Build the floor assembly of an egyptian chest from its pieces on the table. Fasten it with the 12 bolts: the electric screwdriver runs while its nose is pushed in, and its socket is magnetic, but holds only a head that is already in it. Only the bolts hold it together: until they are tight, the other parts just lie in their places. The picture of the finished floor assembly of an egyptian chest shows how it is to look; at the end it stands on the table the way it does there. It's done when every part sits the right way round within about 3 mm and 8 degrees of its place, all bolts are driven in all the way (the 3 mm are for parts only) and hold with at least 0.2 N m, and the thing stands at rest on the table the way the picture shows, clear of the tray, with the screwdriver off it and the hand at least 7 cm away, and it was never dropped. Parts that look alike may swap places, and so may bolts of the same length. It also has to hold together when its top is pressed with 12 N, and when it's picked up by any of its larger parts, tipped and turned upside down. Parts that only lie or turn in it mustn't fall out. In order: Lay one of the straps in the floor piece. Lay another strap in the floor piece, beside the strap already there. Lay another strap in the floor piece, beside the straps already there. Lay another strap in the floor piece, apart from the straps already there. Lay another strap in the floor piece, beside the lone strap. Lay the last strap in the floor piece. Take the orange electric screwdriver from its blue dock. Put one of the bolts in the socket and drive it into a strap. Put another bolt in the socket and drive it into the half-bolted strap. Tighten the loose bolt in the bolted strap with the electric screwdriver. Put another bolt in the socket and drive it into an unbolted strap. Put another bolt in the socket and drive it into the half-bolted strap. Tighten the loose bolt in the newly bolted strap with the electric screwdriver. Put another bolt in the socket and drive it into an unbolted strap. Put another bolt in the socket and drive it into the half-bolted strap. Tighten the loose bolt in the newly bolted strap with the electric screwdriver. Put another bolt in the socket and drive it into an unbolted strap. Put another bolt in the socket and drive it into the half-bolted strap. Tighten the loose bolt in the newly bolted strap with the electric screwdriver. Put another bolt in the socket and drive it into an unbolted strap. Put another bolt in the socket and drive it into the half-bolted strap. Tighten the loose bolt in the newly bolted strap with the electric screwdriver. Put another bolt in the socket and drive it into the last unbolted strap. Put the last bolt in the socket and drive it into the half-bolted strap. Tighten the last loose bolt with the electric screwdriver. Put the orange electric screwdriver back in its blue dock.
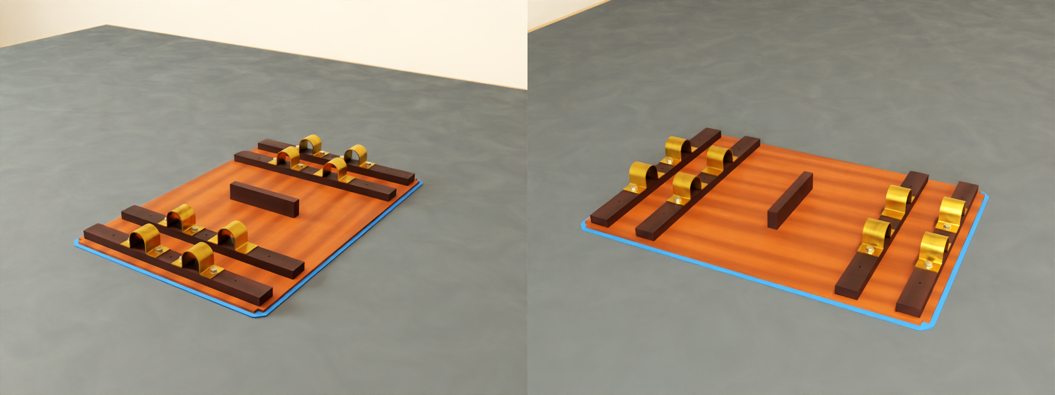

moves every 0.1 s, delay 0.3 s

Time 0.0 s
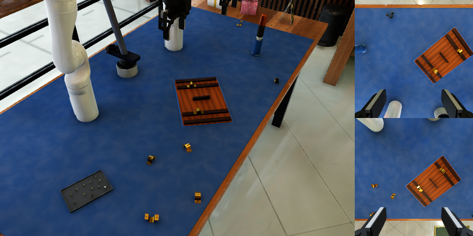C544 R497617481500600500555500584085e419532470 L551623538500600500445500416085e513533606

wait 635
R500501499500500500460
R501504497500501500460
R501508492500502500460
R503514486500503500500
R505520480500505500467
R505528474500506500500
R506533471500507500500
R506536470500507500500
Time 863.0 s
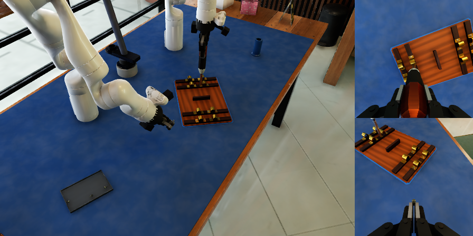C544 R493684440546578543568500426002e418554413 L527662523499600500477500403030e502536582

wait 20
L501502500
L500499500
L498498499501500498500e494500498
L494500497502500496500
L490502493505501493500
L485503488508500490500
L480505485510500487500
L477507484510500485500
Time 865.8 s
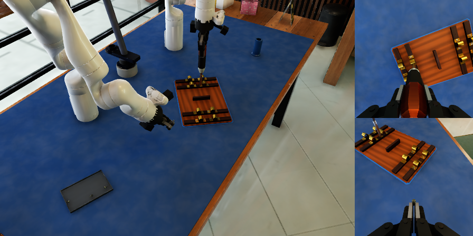C544 R493684440546578543568500426002e418554413 L525661523502600501477502403030e500536582

L477508484511500485500
L477510483511501485500e462528457
L478511485511501486500
L479512486510500486500
L483511488508500488500
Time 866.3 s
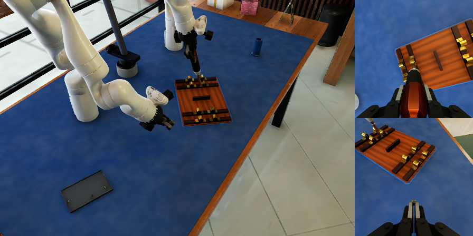C544 R493684440546578543568500426002e418554413 L515662515525595520481525405030e487544564

L487509491507500491500
L491504494504500494500
L495498496502500498500
L497493498
L498492498
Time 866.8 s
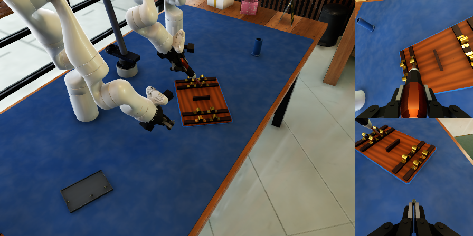C544 R493684440546578543568500426002e418553413 L506668508546581535488545411030e470561546

L498493499
L499496499500500499500
hold
hold
hold
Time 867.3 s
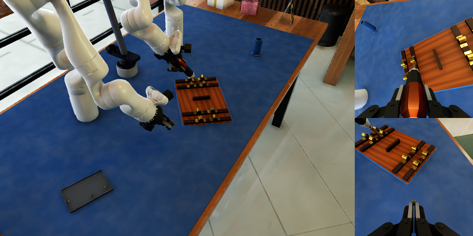C544 R493684440546578543568500426002e418554413 L504666507547580537489546412030e469562545

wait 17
L499498500
L499496499
L500491497500500500500
L501485495498499502500
L502478492494498505500
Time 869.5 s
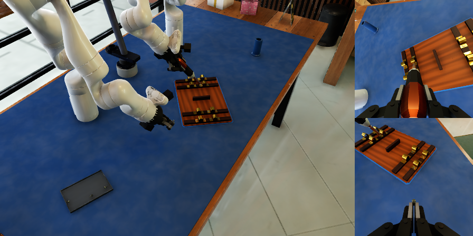C544 R493684440546578543568500426002e418554413 L504665506548580536489546412030e469562545

L504472487490496508500
L507468482486495512500e525475524
L510466478483493517500
L513468475480492520500
L515472475479491521500
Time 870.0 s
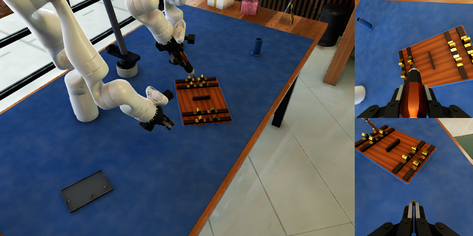C544 R493684440546578543568500426002e418554413 L505655502539587529489536407030e474556550

L515478476480491522500
L515483476481491522500
L515490478482491522500
L514495479483491521500e529496511
L513500479485492521500
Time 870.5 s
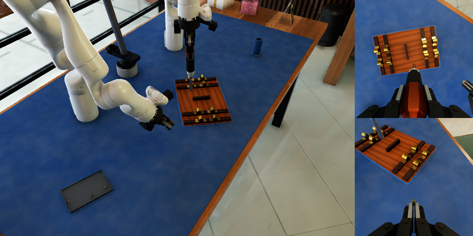C544 R493684440546578543568500426002e418553413 L512642489502600498498498400030e493544564

L512505478487493520500
L511510478488493520500
L509513479488494520500
L507514479489494519500
L504516481491495517500
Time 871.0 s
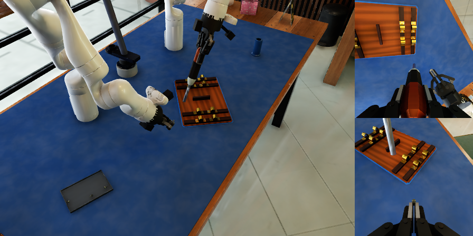C544 R493684440546578543568500426002e418553413 L519642478468590470518474405030e509542569

L501516484493497513500
L500514488495498509500
L499510492497498506500
L499506496e503505494
L499502498
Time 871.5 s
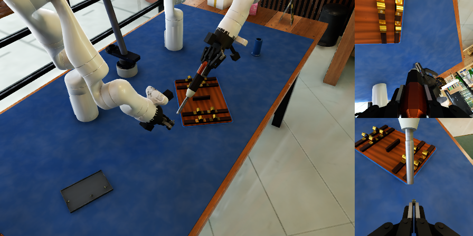C544 R493684440546578543568500426002e418553413 L522649468448572453534466412030e526550563

hold
hold
hold
hold
hold
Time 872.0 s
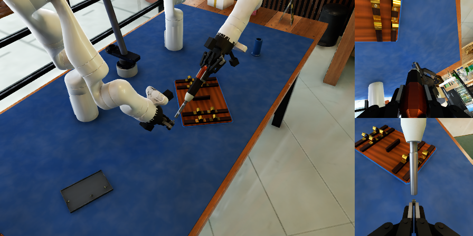C544 R493684440546578543568500426002e418554413 L521652467447569451536466413030e529552561

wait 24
L499500500
L498502499
L497504498
R500499500 L496505497
L497503497
L497502498
L499501499
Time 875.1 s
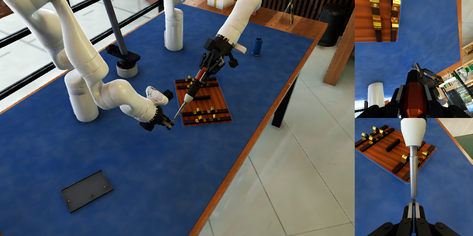C544 R493684440546578543568500426002e418554413 L521653466447569451536466413030e529553560

L499501499
L499500498
L498499498
L496497497
L494495496502500498500
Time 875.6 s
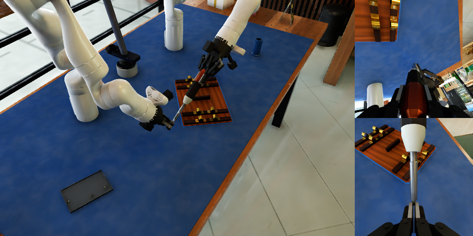C544 R493684440546578542568500426002e418553413 L520654465447569451536466413030e529553559

L491490493505501494500
L488487490507501492500
L487487489507500491500
L488491490507497494500
L493495494508490502500
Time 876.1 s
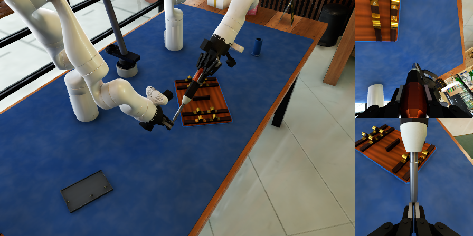C544 R493684440546578542568500426002e418553413 L518651463451575456534470411030e525552558

L498500498509482509500
L499501499510479511500
L498500499511479511500
Re503500501 L497499499511479510500
L499499500510478511500
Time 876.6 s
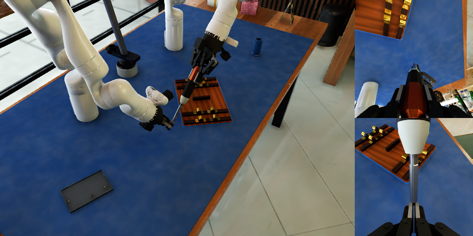C544 R493685440546578542568500426002e418553413 L514648460458582462549485414030e515552555

L499500500510479511500e492501497
L499500500510479511500
L499499499511479510500
L498499499511479510500
L498499499510478510500
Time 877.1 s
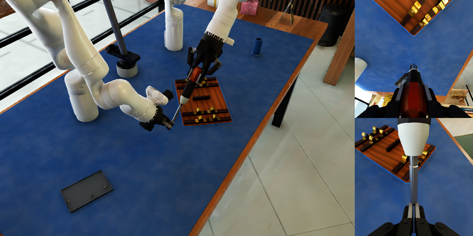C544 R493684440546578543568500426002e419553414 L514648460457582462579512439030e512552554

L499500499510478511500
L499499499511479511500
L499500499509481509500
L499500499505489505500
hold
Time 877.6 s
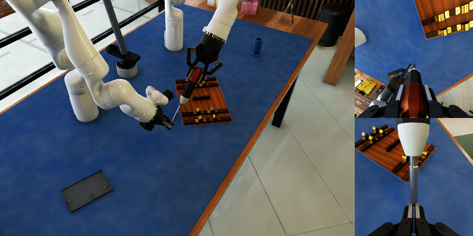C544 R493684440546578543568500426002e419553414 L514648460457582462590537479030e510552552

hold
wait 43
R500500501500500500514
R500500501500500500509
hold
hold
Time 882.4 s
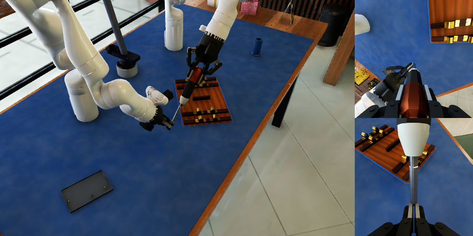C544 R493684440546578542568500426001e419553414 L514648460458582462590543494030e509553552

hold
hold
hold
hold
hold
L501497501
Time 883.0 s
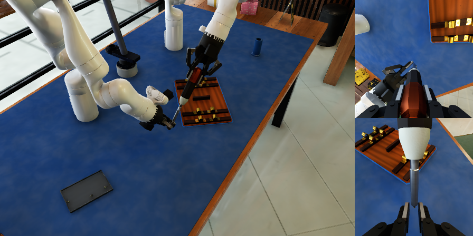C544 R493684440546578542568500426015e419553414 L514648460458582462590543494030e509553552

L502496501
L503494502
R500499499 L504493506499501500500
R498496498 L504490510499504498500
R495494495501501501500 L504489517498508494500
R491493492501503502500 L502488524497513491500
R486494486501506505500 L501489532496519488500
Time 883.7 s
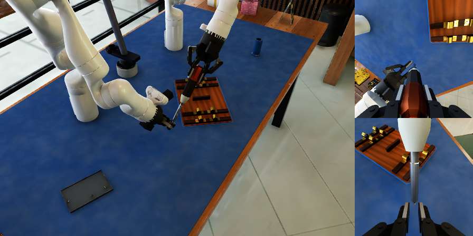C544 R493684440546578543568500426015e419553414 L515647461458582462590543493030e509552553

R481494482502509508500 L499491539496525484500
R477496476502513511500 L497493544496528483500e485482530
R473499473503516514500 L496494546497530483500
R470502471503518515500 L497497548498531483500
R469503470502519516500 L496499547499532483500
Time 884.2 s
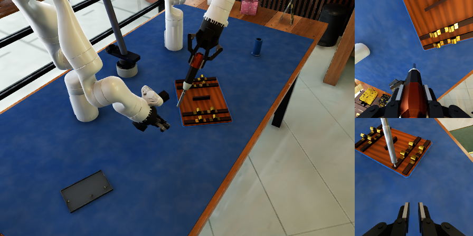C544 R487681435544580540561506421015e417548420 L516642475464588468591524465030e506545564

R468504468502521516500 L495502547500533484500
R466505467501522516500 L494503546501534485500
R465506467500523516500 L496506546502534487500
R466507467500524515500 L496508545503534488500
R466509468499524515500 L497510545504533489500
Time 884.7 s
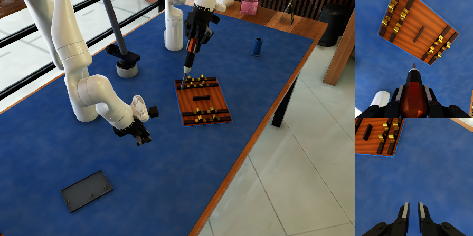C544 R472682419534589531528522406015e418544428 L513641500479596481560498420030e499536581

R466510468498524514500 L495512543505531490500
R466509468497525514500 L496515537505527491500
R466510467497525513500 L496517529504522493500
R467510467496524512500 L498516520503516496500
R466512466495525511500e518509493 L499514512502509498500
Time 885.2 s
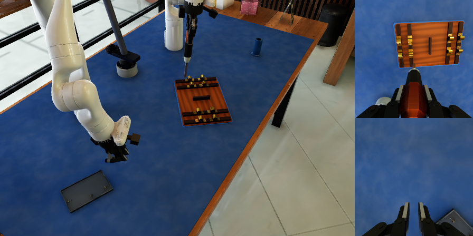C544 R454685402521596518479523405015e423544430 L511646523493600495503495400030e497533596

R468514470495523510500 L500511506502504499500
R473516474495519508500 L499507502
R480516481496515506500 L499503499500500500500
R487515488497510504500
R493512494498506503500 L500500501
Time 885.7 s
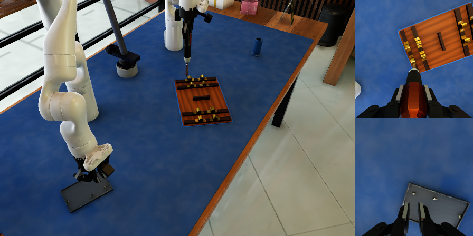C544 R436691384506600506436508423015e430548426 L510654533500600501477501403030e497532598

R497509498
R499504498
R500502500
hold
hold
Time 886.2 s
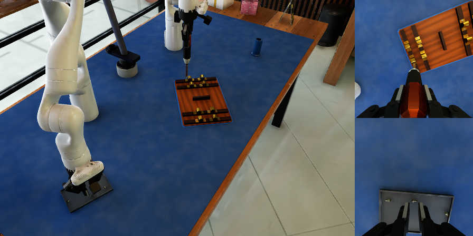C544 R429698378500600501424501435015e434552421 L510655533500600501477501403030e497532598

R500500500
hold
hold
hold
hold
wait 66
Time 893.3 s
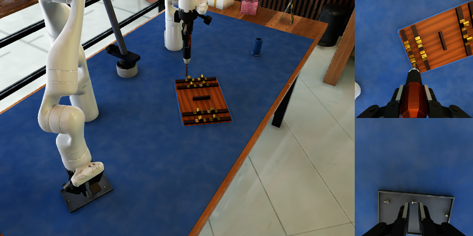C544 R429699378500600501424500435015e434552420 L510655533500600501477501403030e497532598

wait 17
R500501500 L500500499
R499503500 L500501499
R499507500 L500503500
R499509500 L500504500
R500509500 L499505500
R500508500499501500500 L499505500
R500506500 L500504501
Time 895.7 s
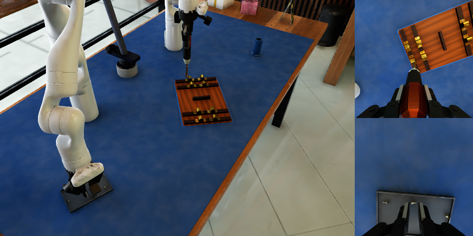C544 R429700378500600501424500435015e434553419 L510656533500600501477501403030e497533597

R500504500500500500500 L500503500
hold
R500501500500500500493 L500501500
hold
hold
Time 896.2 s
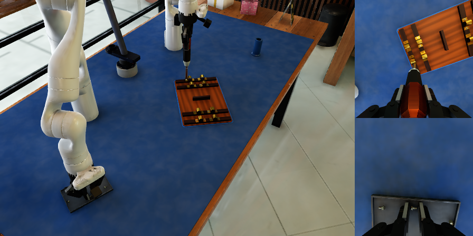C544 R429704378500600500424500436015e435555417 L510659533500600500477501403030e497533595

hold
hold
R500501500500500500496
R500501500500500500504
R500500500
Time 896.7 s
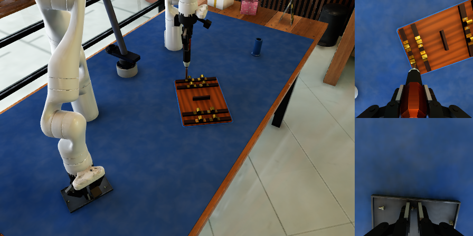C544 R429704378500600500424500436011e435555417 L510659533500600501477501403030e497533595

R499499501
R499498501
R498497501
R498498501
R498499502
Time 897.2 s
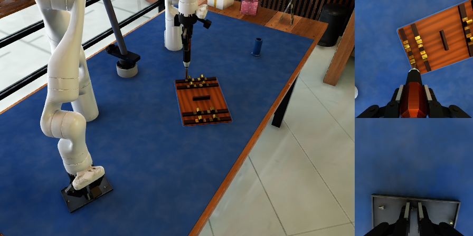C544 R429704378500600500424500436010e434555417 L510659533500600501477501403030e497533595

R498501502
R498502502
R498502502
R499502501
hold
